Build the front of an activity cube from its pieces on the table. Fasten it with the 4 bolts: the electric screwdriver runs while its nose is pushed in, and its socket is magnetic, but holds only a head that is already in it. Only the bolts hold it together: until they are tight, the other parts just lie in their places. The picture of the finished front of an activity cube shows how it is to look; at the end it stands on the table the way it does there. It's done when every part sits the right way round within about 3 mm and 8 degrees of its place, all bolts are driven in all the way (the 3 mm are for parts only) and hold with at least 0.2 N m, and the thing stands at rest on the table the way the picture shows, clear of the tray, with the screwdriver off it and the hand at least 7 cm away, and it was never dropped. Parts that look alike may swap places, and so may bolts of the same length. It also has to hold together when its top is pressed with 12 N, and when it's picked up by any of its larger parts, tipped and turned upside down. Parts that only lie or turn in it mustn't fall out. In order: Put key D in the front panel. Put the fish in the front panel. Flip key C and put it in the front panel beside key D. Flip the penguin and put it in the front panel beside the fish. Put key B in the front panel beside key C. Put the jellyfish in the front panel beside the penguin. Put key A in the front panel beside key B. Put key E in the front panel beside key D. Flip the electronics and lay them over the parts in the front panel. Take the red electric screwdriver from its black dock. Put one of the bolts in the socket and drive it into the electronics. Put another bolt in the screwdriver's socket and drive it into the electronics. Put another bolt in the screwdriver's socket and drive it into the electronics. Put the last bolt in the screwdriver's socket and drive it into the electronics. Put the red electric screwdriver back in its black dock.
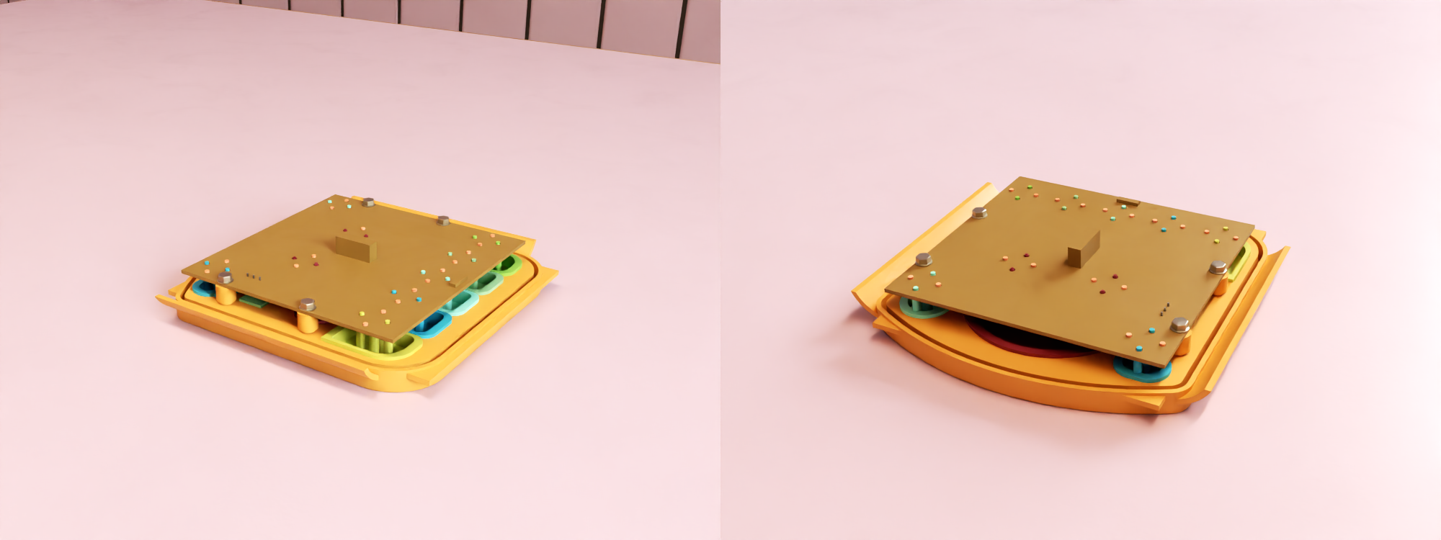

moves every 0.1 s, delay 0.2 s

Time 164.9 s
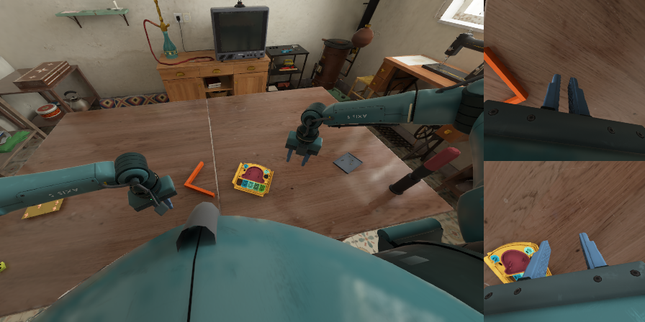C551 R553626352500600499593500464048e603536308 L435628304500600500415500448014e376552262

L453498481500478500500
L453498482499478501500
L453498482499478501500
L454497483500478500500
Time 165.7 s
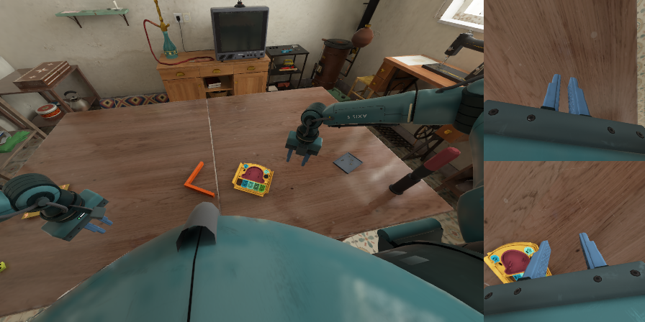C551 R553626352500600499593500464048e603536308 L394626288500600500467500406014e365543225

L453498482500478500500
L453498482500478500500
L453498482499478501500
L453498482499478501500
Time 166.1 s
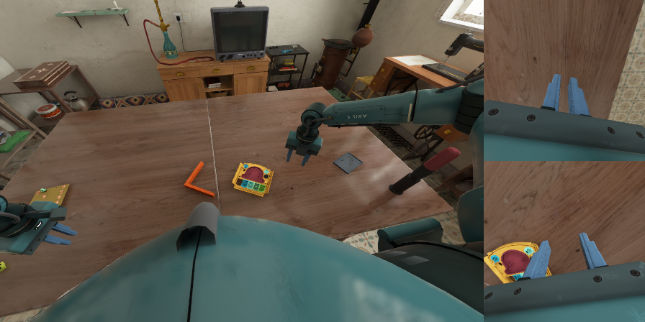C551 R553626352500600499593500464048e603536308 L373625280500600500500500400014e366538212

L453498482500478500500
L454498482500478500500e502500491
L453498482500478500500
L452497482500478501500
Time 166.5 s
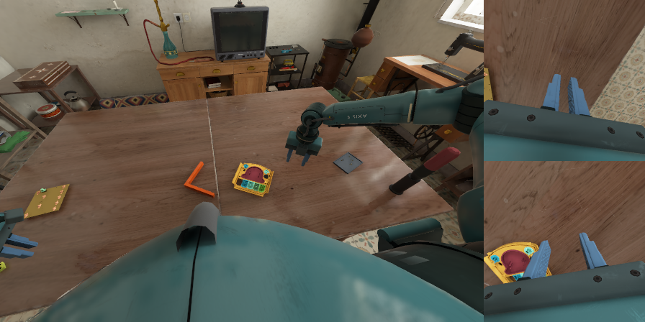C551 R553626352500600499593500464048e603536308 L352624272500600500534500406014e367535207

L453498483500478501500
L456499483500479500500
L461501485500481500500
L468503488500485501500
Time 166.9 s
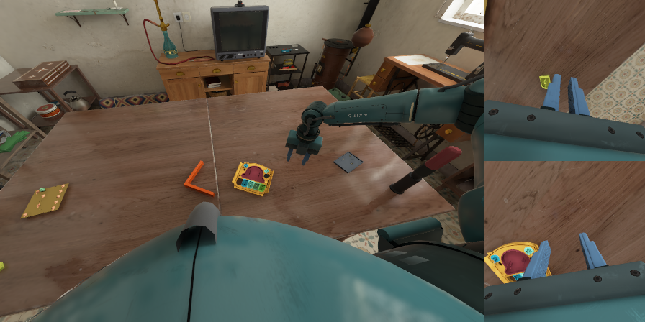C551 R553625352500600499593500464048e603535308 L332622264500600500563500423014e367535206

L477506492500489501500
L488510496
L496510498
hold
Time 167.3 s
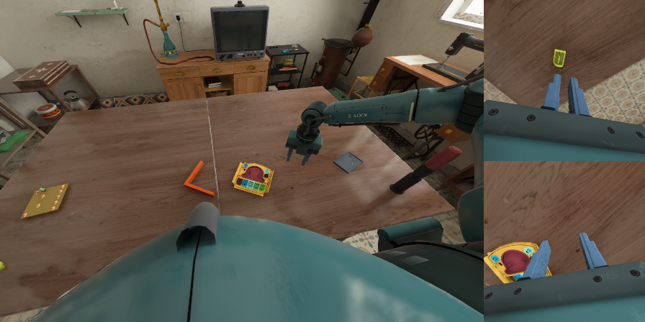C551 R553625352500600499593500464048e603535308 L317623259500600500580500440014e366537211

L500501500500499500500
hold
hold
hold
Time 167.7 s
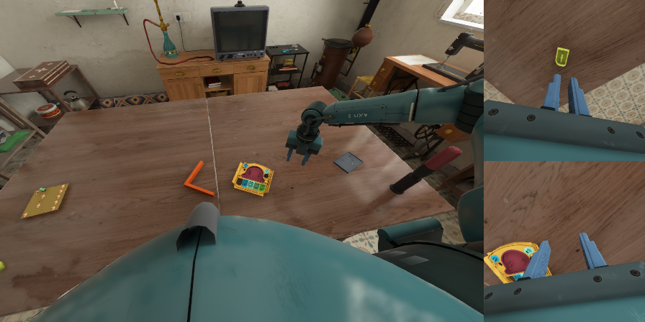C551 R553625352500600499593500464048e603535308 L316626258500600500581500441014e366538212

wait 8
L500503501
L501508505
L502514509499501500500
L501519511
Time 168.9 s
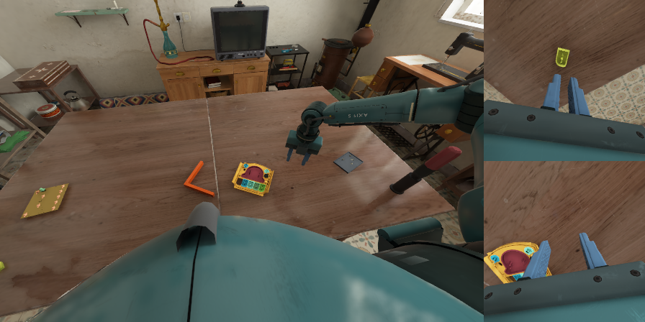C551 R553625352500600499593500464048e603535308 L316627259500600500581500441014e366538213

L501521510
L500519506
L500515503
L500511501
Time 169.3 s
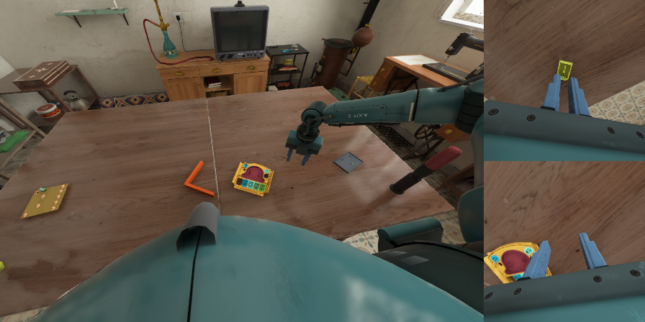C551 R553625352500600499593500464048e603535308 L317635263500600499580499440014e365542219

L500508500
L500506500
L500504500
hold
